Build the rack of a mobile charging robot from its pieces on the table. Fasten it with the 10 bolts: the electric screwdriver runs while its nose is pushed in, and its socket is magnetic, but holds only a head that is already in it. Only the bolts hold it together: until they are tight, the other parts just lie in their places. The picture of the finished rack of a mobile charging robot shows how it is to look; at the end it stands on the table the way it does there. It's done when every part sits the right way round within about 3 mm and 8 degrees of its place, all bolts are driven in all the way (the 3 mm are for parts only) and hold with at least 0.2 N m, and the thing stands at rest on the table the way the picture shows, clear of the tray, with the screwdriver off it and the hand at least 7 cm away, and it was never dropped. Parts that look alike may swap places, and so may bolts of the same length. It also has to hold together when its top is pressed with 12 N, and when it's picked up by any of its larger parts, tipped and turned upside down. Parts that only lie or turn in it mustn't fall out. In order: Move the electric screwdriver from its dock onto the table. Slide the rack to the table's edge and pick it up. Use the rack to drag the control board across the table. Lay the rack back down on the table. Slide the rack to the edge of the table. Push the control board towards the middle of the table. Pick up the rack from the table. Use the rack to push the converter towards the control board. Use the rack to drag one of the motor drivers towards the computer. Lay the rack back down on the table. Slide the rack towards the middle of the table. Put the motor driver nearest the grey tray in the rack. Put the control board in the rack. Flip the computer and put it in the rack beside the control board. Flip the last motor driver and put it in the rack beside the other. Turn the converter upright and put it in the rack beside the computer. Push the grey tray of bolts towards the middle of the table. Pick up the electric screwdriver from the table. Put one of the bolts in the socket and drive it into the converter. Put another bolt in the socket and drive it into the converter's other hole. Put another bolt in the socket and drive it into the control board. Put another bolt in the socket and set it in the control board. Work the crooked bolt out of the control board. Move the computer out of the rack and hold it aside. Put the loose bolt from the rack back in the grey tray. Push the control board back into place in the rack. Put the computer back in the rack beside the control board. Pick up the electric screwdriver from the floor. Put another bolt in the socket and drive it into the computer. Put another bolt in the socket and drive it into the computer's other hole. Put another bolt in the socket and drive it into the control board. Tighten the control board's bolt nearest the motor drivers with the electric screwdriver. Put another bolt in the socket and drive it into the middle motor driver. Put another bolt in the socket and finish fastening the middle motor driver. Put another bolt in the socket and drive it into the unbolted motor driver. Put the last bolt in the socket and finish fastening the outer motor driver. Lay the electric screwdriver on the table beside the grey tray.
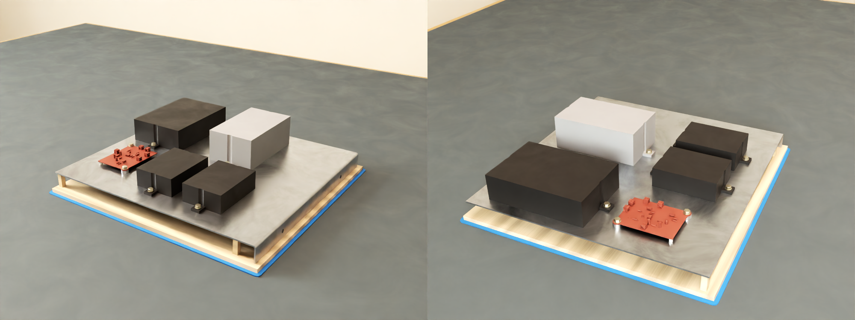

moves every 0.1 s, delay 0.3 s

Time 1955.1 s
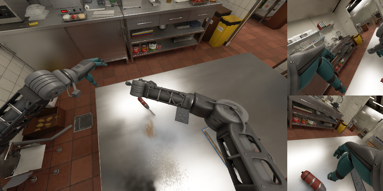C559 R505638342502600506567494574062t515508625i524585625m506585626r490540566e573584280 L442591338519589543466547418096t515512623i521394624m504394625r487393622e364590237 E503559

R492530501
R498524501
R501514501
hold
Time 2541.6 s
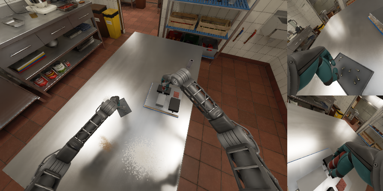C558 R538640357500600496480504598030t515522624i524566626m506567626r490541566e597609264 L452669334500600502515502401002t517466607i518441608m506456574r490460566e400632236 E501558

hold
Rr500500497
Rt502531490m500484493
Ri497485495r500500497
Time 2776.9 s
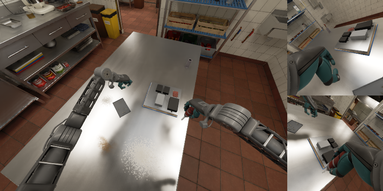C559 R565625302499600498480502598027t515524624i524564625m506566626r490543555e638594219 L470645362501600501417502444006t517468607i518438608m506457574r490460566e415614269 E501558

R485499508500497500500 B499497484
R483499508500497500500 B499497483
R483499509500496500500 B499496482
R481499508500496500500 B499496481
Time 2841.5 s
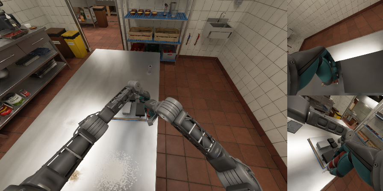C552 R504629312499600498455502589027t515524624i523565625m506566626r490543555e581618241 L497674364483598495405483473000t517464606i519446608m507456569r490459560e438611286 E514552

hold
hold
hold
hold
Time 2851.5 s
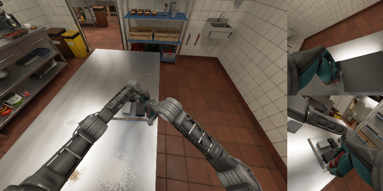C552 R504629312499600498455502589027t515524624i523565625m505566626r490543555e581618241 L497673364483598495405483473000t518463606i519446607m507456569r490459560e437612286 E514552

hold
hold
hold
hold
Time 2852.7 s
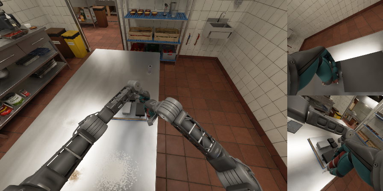C552 R504629312499600498455502589027t515524624i523565625m505566626r490543555e581618241 L497673364483598495405483473000t518463606i519446607m507456569r490459560e437612286 E514552

hold
hold
hold
hold
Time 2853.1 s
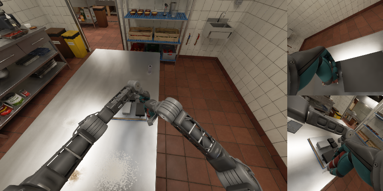C552 R504629312499600498455502589027t514524624i523565625m505566626r490543555e581618241 L497673364483598495405483473000t518463606i519446607m507456569r490459560e437612286 E514552

hold
hold
hold
hold
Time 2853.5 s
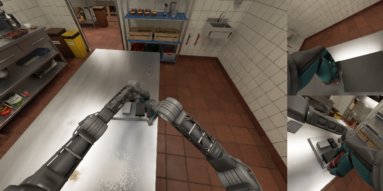C552 R504629312499600498455502589027t514524624i523565625m505566626r490543555e581618241 L497673364483598495405483473000t518463606i519446607m507456569r490459560e437612286 E514552

hold
hold
hold
hold
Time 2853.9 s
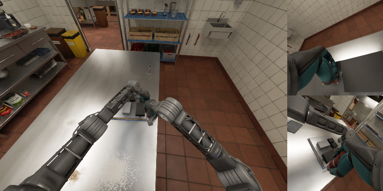C552 R504629312499600498455502589027t514524624i523565625m505566626r490543555e581618241 L497673364483598495405483473000t518463606i519446607m507456569r490459560e437612286 E514552

Lt499498499
hold
hold
hold
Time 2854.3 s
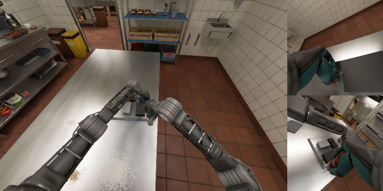C552 R504629312499600498455502589027t514524624i523565625m505566626r490543555e581618241 L497673364483598495405483473000t518463606i519446607m507456569r490459560e437612286 E514552

Lt500498499
hold
hold
Ri498484494
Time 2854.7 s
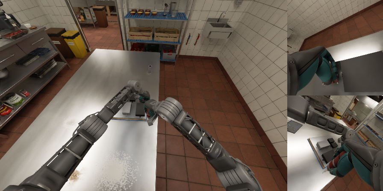C552 R504629312499600498455502589027t514524624i523565625m505566626r490543555e581618241 L497673364483598495405483473000t517463606i519446607m507456569r490459560e437612286 E514552

hold
hold
Rm501485494
hold
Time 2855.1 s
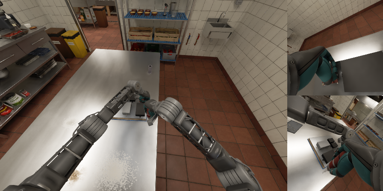C552 R504629312499600498455502589027t514524624i523565625m505566626r490543555e581618241 L497673364483598495405483473000t517463606i519446607m507456569r490459560e437612286 E514552

hold
hold
Lt501498499
hold
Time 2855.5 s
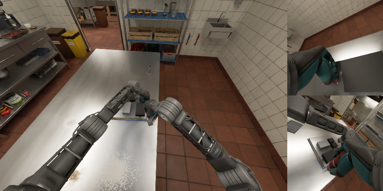C552 R504629312499600498455502589027t514524624i523565625m506566626r490543555e581618241 L497673364483598495405483473000t517463606i519446607m507456569r490459560e437612286 E514552

hold
hold
hold
hold
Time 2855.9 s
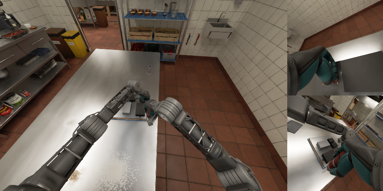C552 R504629312499600498455502589027t514524624i523565625m507566626r490543555e581618241 L497673364483598495405483473000t517463606i519446607m507456569r490459560e437612286 E514552

Ri498485495
Rt503531489
hold
hold
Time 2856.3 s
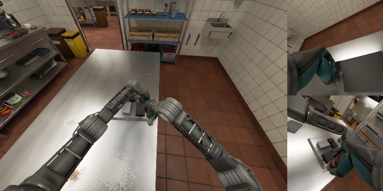C552 R504629312499600498455502589027t514524624i523565625m507566626r490543555e581618241 L497673364483598495405483473000t518462606i519446607m507456569r490459560e437612286 E514552

hold
hold
hold
hold
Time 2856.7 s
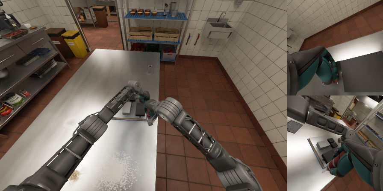C552 R504629312499600498455502589027t514524624i524564625m507566626r490543555e581618241 L497673364483598495405483473000t518462606i519446607m507456569r490459560e437612286 E514552

Rt504531489
hold
hold
hold
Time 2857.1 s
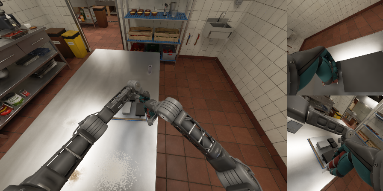C552 R504629312499600498455502589027t514524624i524564625m507566626r490543555e581618241 L497673364483598495405483473000t518462606i519446607m507456569r490459560e437612286 E514552

L499500501499500502500
L499499501498500503500
L500499501498500503500
L500499501498500503500
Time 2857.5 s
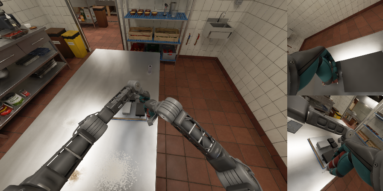C552 R504629312499600498455502589027t515524624i524565625m507566626r490543555e581618241 L497673364483598495405483473000t518462606i519446607m507456569r490459560e437612286 E514552

L499499501497500504500
L500499501497500504500
L500499501498500503500
L500500501498500502500
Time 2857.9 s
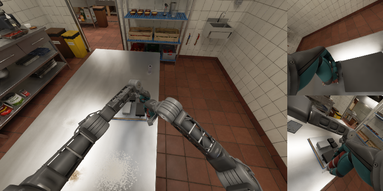C552 R504629312499600498455502589027t515524624i524565625m507566626r490543555e581618241 L497673364479598493406478473000t518462606i519446607m507456569r490459560e440609287 E514552

hold
L500499501
hold
hold
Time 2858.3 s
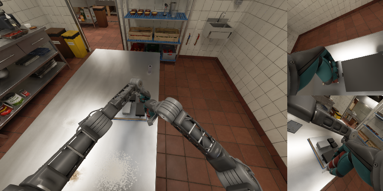C552 R504629312499600498455502589027t515524624i524565625m507566626r490543555e581618241 L497673364475596489407473474000t518462606i519446607m507456569r490459560e444605289 E514552

Lt499499499
hold
hold
hold
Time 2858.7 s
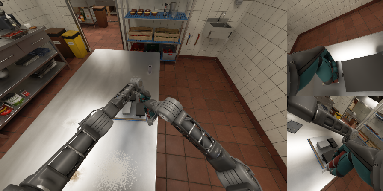C552 R504629312499600498455502589027t515524624i524565625m507566626r490543555e581618241 L497673364475596489407473474000t518462606i519446607m507456569r490459560e445604289 E514552

Lt500499500
Rt504531489
hold
hold
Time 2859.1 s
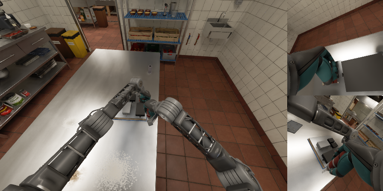C552 R504629312499600498455502589027t515524624i524565625m507566626r490543555e581618241 L497673364475596489407473474000t517462605i519447607m507456569r490459560e445604289 E514552

hold
hold
hold
Rt503531489
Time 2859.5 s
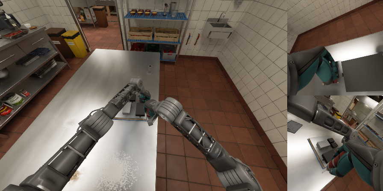C552 R504629312499600498455502589027t516524624i524565625m507566626r490543555e581618241 L497673364475596489407473474000t517462605i519447607m507456569r490459560e445604289 E514552

hold
hold
hold
hold
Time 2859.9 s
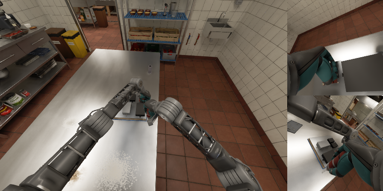C552 R504629312499600498455502589027t516524624i524565625m507566626r490543555e581618241 L497673364475596489407473474000t517462605i519447607m507456569r490459560e445604289 E514552

hold
hold
hold
hold
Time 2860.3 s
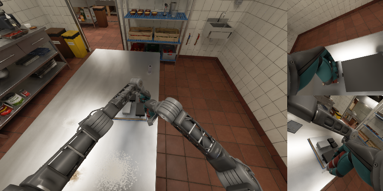C552 R504629312499600498455502589027t516524624i524565625m507566626r490543555e581618241 L497673364475596489407473474000t517462605i519447607m507456569r490459560e445604289 E514552

hold
hold
hold
hold
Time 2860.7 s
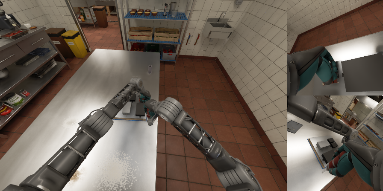C552 R504629312499600498455502589027t516524624i524565625m507566626r490543555e581618241 L497673364475596489407473474000t517462605i519447607m507456569r490459560e445604289 E514552

hold
hold
hold
hold
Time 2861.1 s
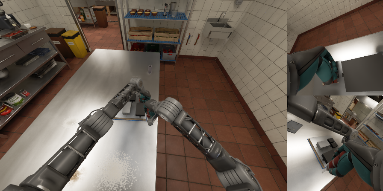C552 R504629312499600498455502589027t516524624i524565625m507566626r490543555e581618241 L497673364475596489407473474000t517462605i519447607m507456569r490459560e445604289 E514552

hold
hold
hold
hold
